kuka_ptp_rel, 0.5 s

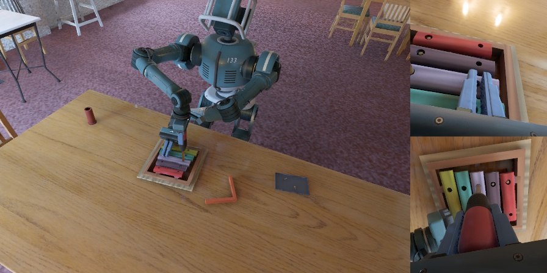R joints 104 11 -103 81 -75 83 -38, 482 -4 943, 0 -2 -100, 97 26 -1, 35. L joints 80 -12 -119 84 25 -93 -57, 491 -93 813, 87 12 -47, 14 -99 0, 7. Torso joints 339. Base. Camera 1203 427 1718, -67 -30 -67, -43 90 3

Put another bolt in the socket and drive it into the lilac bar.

R: PTP_REL {A1 -0.05, A2 0.03, A3 -0.03, A4 -0.03, A5 -0.04, A6 -0.03, A7 -0.06}
R: GRIP(0.0)
L: GRIP(8.8)
